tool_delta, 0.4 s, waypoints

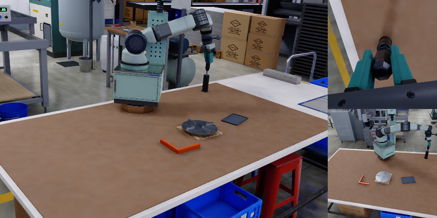R 336 523 2409, 22 96 16, 60 0 -80, 29. Camera 739, 2 35 94, 100 -7 0

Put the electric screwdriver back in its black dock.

R497500509500500501471
